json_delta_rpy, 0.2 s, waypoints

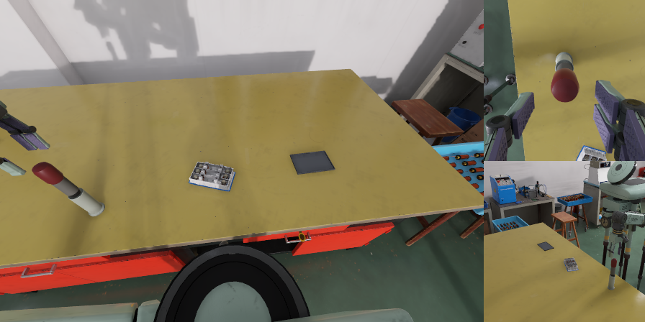R 554 432 271, 1 1 -100, 100 1 1, 62. Base. Camera 232 -8 584, 63 -7 -77, -11 -99 0

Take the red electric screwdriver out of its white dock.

{"arm": {"position": {"x": 1.1, "y": 0.7, "z": -45.0}, "rotation": {"roll": -0.3, "pitch": -0.4, "yaw": 0.1}}, "base": {"forward": -0.1, "left": -0.4, "turn_left": 0.0}}
